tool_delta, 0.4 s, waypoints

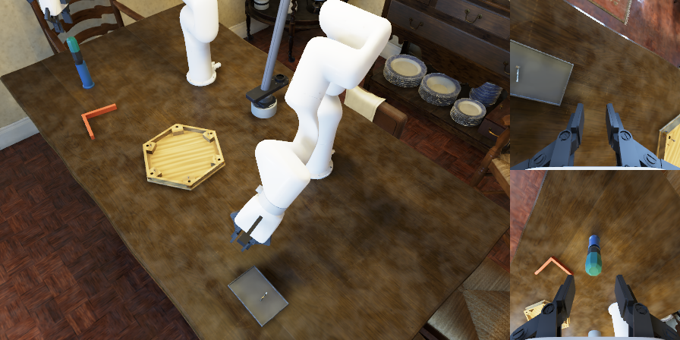R -700 799 1368, -1 100 0, 20 0 98, 56. L -33 975 568, -50 85 -18, -79 -36 50, 31. Camera 1084, 0 77 64, 100 0 0

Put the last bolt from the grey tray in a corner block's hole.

R500500500 L572383535534504522500
